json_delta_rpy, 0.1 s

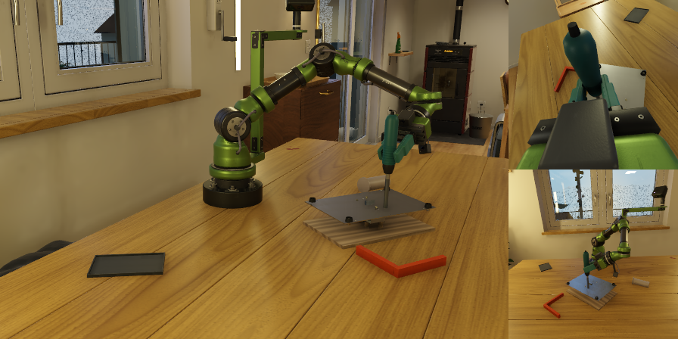R 447 -47 952, -22 -85 -48, -97 26 0, 30. Camera 716 -1305 1244, -43 87 -26, 90 45 1

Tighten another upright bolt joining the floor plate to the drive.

{"arm": {"grip": 0.00}}
